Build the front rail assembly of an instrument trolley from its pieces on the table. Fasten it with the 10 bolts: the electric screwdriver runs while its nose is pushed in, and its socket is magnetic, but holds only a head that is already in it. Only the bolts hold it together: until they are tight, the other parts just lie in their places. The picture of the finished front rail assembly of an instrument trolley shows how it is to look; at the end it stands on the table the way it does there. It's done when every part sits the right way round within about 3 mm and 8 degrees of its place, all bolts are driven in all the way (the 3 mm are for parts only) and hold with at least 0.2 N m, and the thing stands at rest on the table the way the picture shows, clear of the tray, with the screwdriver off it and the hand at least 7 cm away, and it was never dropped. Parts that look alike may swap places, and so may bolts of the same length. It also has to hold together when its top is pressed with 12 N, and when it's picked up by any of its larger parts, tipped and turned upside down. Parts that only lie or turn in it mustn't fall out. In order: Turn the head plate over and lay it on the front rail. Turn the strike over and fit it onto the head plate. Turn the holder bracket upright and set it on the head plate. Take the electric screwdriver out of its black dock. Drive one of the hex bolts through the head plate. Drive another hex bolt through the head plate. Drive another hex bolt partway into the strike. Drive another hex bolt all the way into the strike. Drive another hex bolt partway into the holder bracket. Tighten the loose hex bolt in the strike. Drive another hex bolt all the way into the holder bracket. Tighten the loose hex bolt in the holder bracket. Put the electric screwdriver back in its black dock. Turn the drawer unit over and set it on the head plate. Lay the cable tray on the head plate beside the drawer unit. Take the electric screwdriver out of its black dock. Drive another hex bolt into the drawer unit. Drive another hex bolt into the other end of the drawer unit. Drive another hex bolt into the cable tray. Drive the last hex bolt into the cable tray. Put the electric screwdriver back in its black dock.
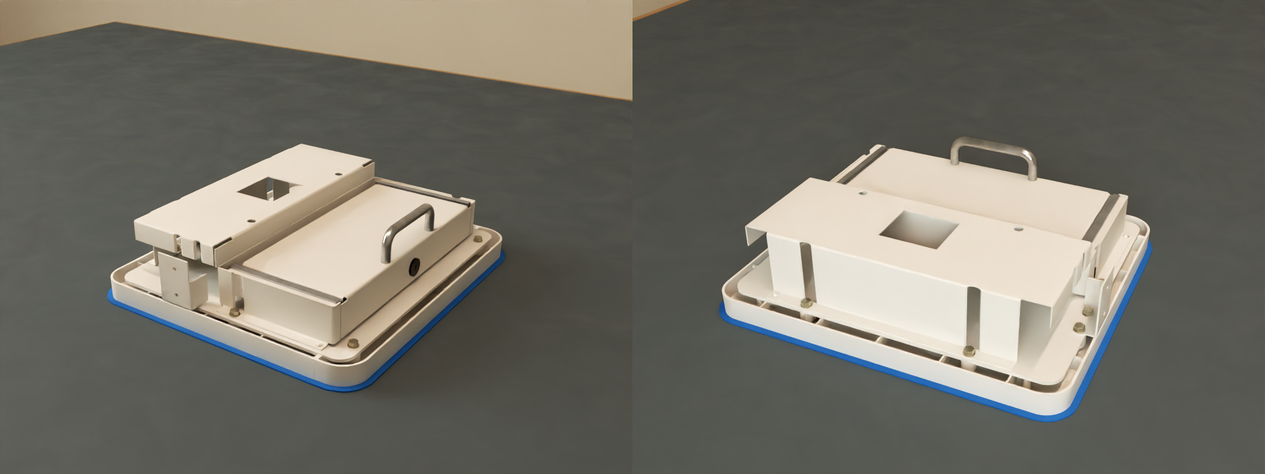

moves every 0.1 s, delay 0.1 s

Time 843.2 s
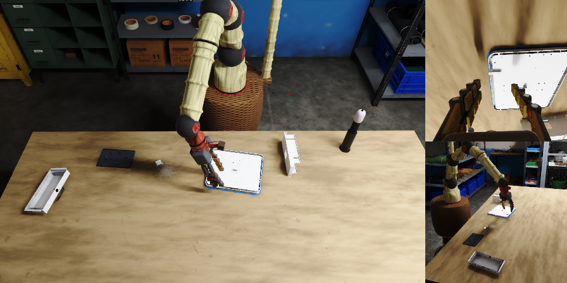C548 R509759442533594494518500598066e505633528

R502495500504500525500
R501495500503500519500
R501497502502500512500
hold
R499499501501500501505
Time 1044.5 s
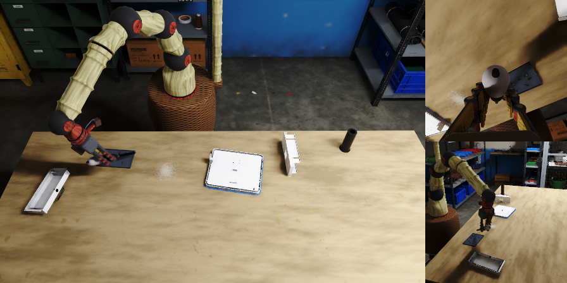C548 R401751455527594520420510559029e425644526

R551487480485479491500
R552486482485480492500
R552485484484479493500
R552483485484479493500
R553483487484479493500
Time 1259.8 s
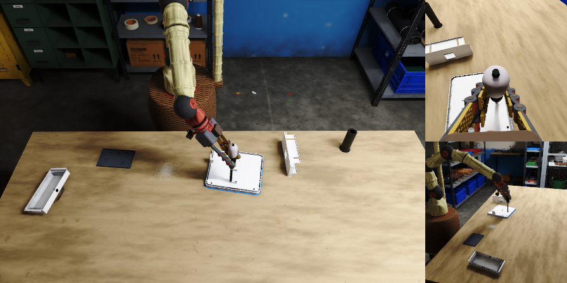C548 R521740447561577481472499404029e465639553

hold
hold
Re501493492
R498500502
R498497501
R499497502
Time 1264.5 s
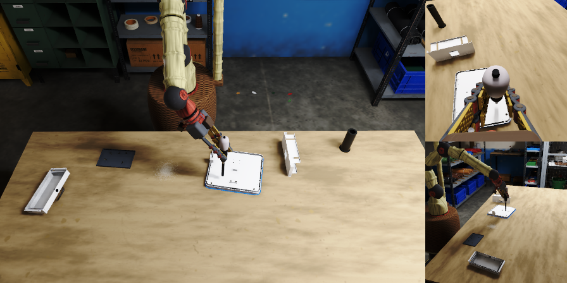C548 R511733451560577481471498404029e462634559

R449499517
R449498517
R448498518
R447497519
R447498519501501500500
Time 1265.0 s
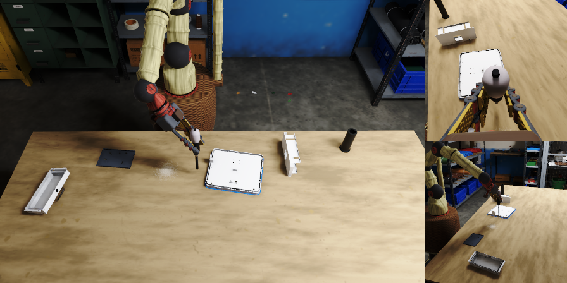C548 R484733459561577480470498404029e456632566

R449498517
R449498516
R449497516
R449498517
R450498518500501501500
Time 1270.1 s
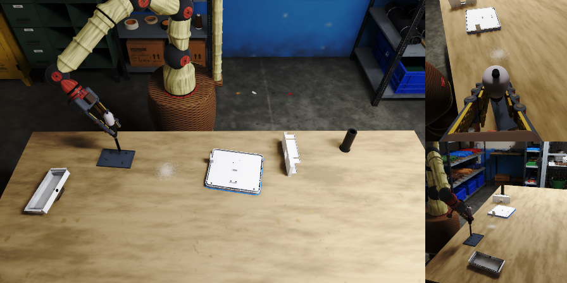C548 R401738485560577479467499405029e429637562

R499503501
R500502501
R500501501
R500500501
R500499501
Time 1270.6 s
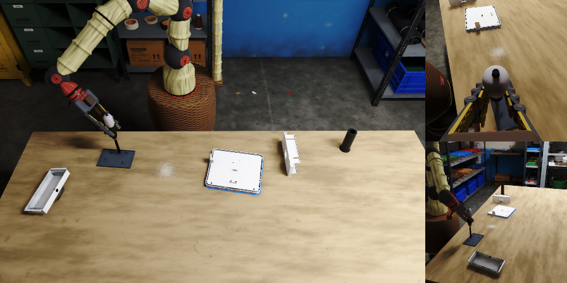C548 R400740485560577479467500405029e428638561

R500500501
hold
R501500501
R501498501
hold
hold
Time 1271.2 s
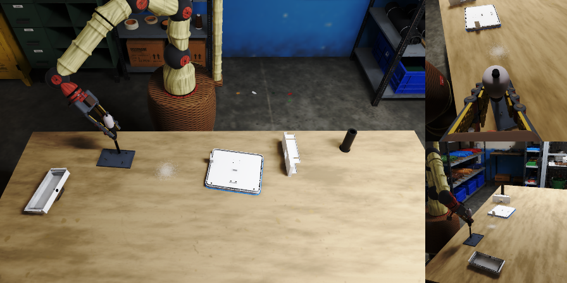C548 R400741485560577479467499405029e428639561

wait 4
R500498500
R499498499
R497498495499499500500
R494498491499498500500
R493498489500497501500
R492499489500497501500
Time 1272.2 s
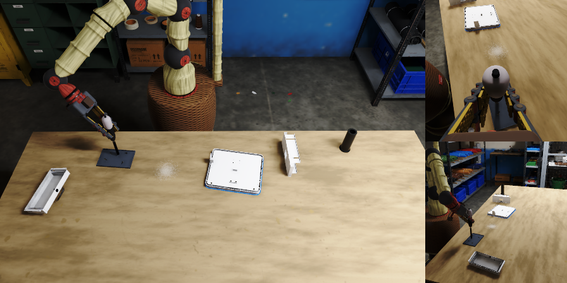C548 R398741483561577479469499405029e426640559

R492498489
R492499490499498500500
R491499491499497500500
R489498492
R488498494500498501500
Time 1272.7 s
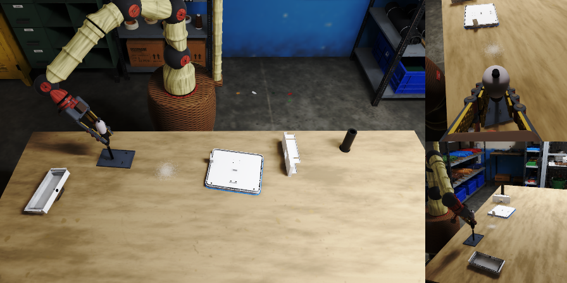C548 R393741477561577483474499403029e421643553

R488498496500497501500
R487498496
R486498496499498500500
R487498496499498500500
R489499496500498500500
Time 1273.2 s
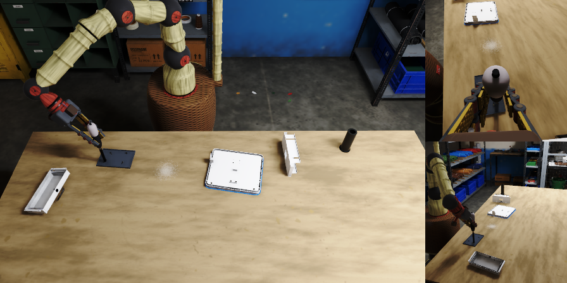C548 R386741473562577485478499402029e415646548

R493499497
R495498498500499501500
R497498498
R498499498
R498499498
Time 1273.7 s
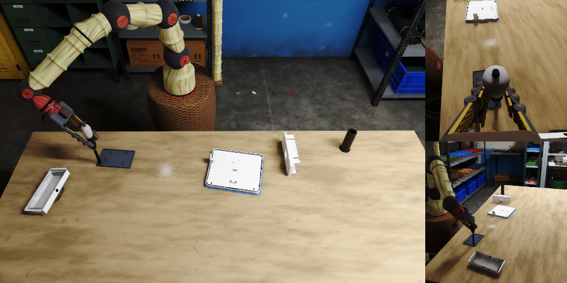C548 R381741471562577487481499402029e411649546

hold
hold
hold
hold
Re496490496
hold
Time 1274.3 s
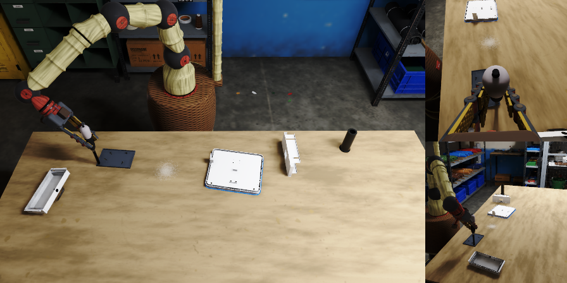C548 R380741471562577487480499402029e411649545

hold
hold
hold
hold
hold
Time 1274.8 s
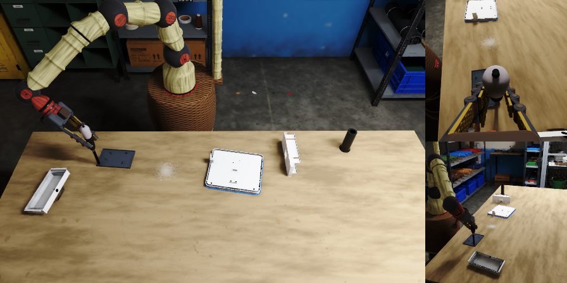C548 R380741471562577487480499402029e410646544

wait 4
R502497501
R503494502499500501500
R506491504498498503500
R513491509495493509500
R521496514492489515500
R526501518490485521500
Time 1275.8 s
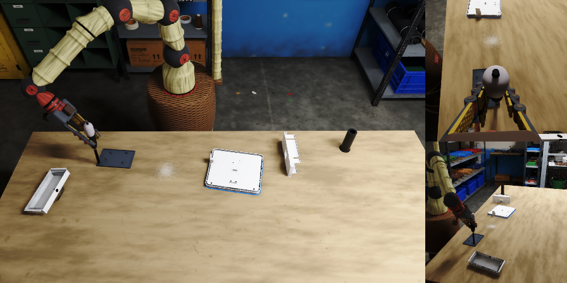C548 R384740473556582487487492401029e415643547

R528504520490482523500e546472528
R526506521492480524500
R523509520493480525500
R522513520495479525500
R521512520496478525500
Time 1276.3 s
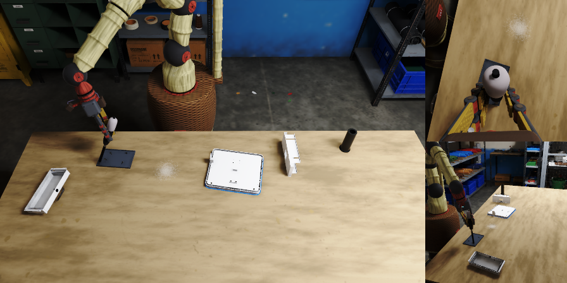C548 R397745483521597484528479406029e439630564

R518512520499478525500
R515514519500478525500
R511514516502479524500
R509513515503481522500
R506509511504485518500
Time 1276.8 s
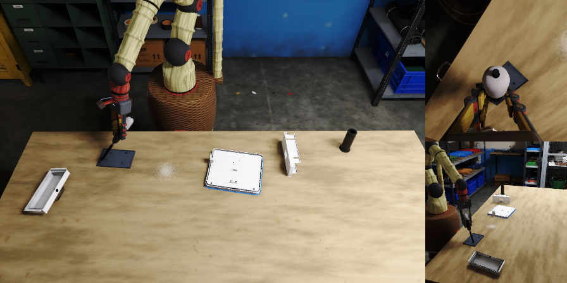C548 R404753492481597483568501427029e456629582

R503505508503490513500
R501501504502495506500
R500499502
R500498501500500500500
hold
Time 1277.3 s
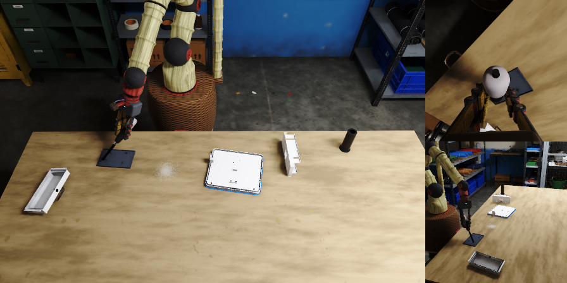C548 R405756495468593484576515437029e459631586

hold
hold
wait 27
R498499500
R496500499
R495500498
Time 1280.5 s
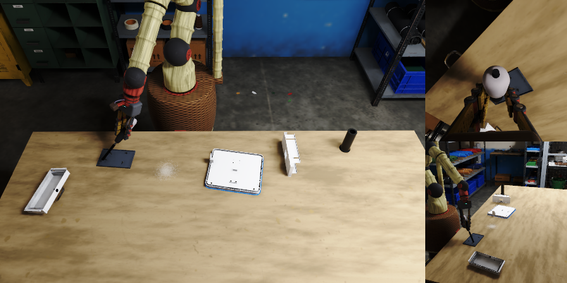C548 R405756495468593483576515437029e459631586

R496500498
R497500499
R497501500
R497501500
R498501500
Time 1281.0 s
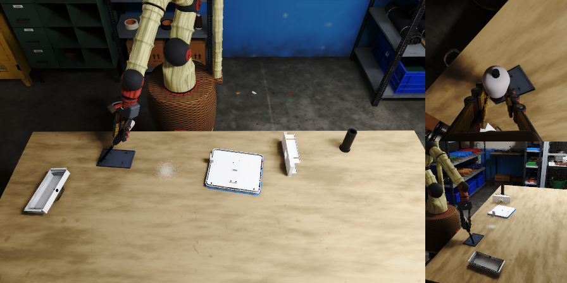C548 R403757493468593483576515437029e458631584

R500501500
R500501500
R500500500
R500501501
R500498501500500500500
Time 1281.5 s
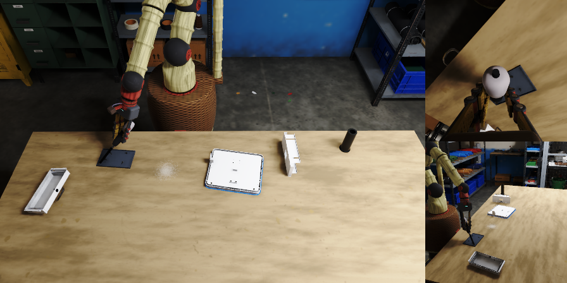C548 R402759493468593483576515437029e457632583

hold
hold
hold
hold
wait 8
R500498501501500499500
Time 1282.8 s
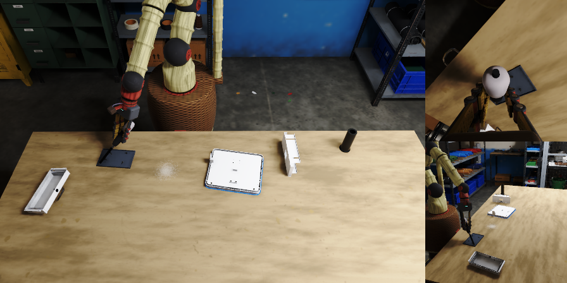C548 R402759493468593483576515437029e457632583

R499498500
R498498499
R498498499
R500498499
R501499499
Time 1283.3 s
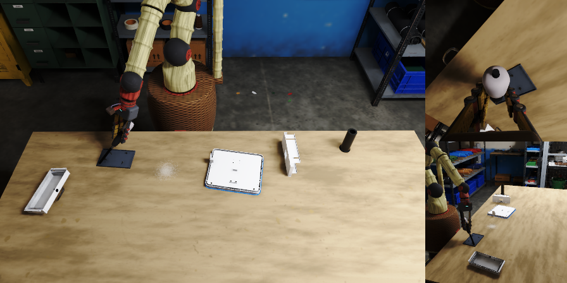C548 R402758492468593484576515437029e457632582

R502499499
R500498500
R499498501
R498499502
R498499503
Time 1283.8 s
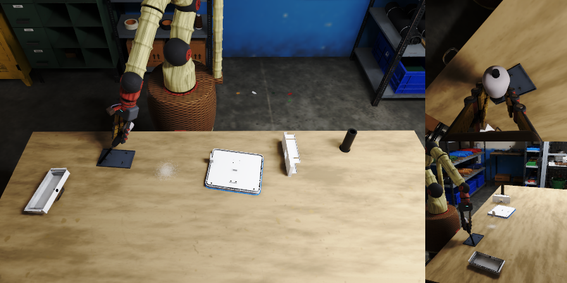C548 R402758492468593484576515436029e457632581

R497499503
R497499503500500500500
hold
R500498501
R501498499
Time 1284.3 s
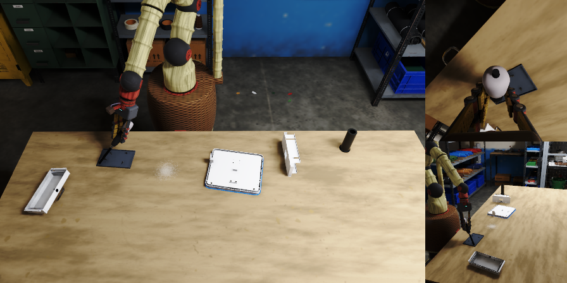C548 R401759493469593482577514438029e457632582

R502498498
R502498499
R502498499
hold
hold
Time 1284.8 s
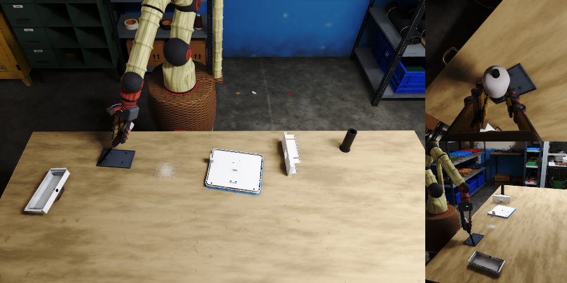C548 R402758492467593484576515436029e457632581

hold
hold
hold
R502498501
R503497503
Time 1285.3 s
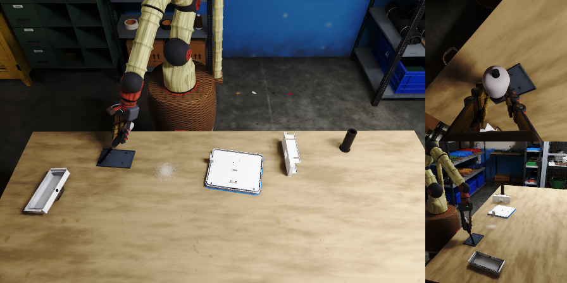C548 R402758492468593484576515436029e457632581

R504495504
R505493505
R505492505
R505493506
R503496505
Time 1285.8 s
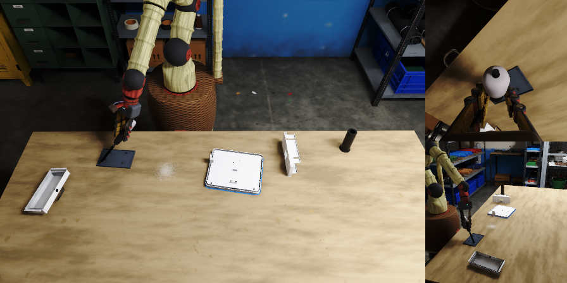C548 R405756494468593483576515437029e458631584

R501497502
hold
hold
hold
hold
hold
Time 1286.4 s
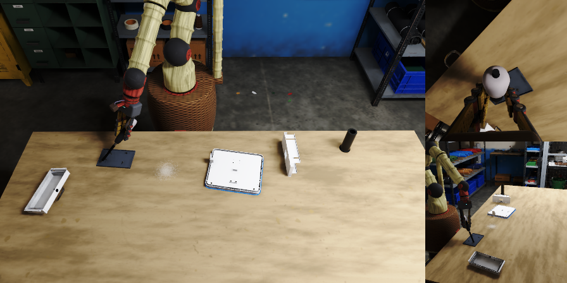C548 R405756494468593484576515437029e458631585

hold
hold
hold
hold
hold
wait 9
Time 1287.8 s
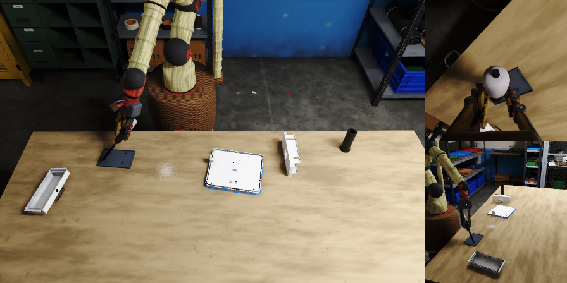C548 R405756494468593484576515437029e458631585

hold
hold
hold
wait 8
R503494501499501500500
R509487500498504499500
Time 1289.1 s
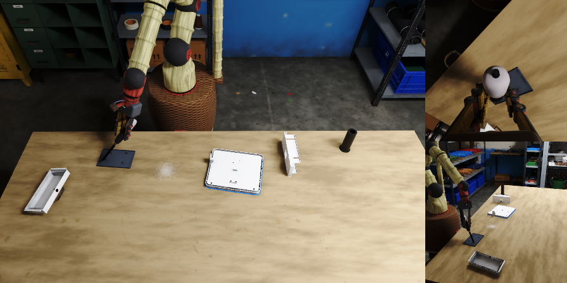C548 R405756494468593483576515437029e458631585

R521485497495509497500
R537490494491516495500
R548495491489521494500e503508516
R552496488487524493500
R553495486487525491500
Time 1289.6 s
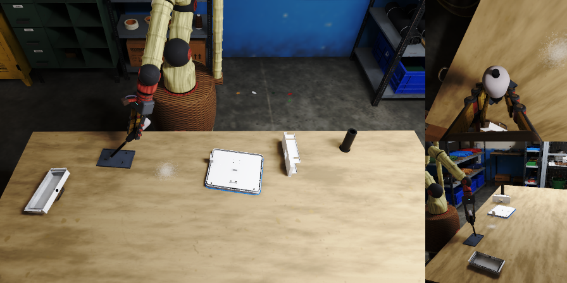C548 R422752491469592479557500418029e461631593

R553491483486525489500
R553491482486526488500e497508502
R552489482486527488500
R550488483486528488500
R548485482485528487500
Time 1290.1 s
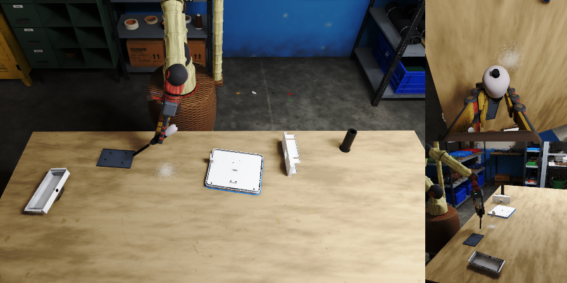C548 R451748482472591469509471405029e459636595

R544486484485527486500e498509496
R541484485486527485500
R539483487486527485500e501500493
R536480488486528485500
R533482490486527484500
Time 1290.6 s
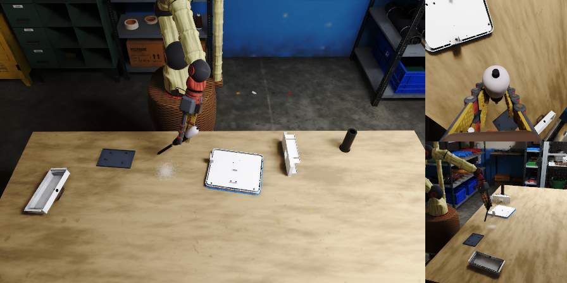C548 R474740474476588459454452425029e458639593

R531482493486527483500
R529480496486527483500e500498499
R527480498487526483500
R526481500487526482500
R524484503488526481500e498501502
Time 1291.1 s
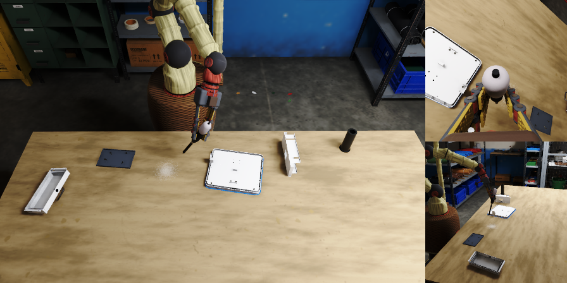C548 R491731470479583449413460471029e458638592

R523484506488525481500e497498503
R523485509488525480500
R521494512489523482500e496499503
R517504512491519485500
R510513508495512490500e501501497
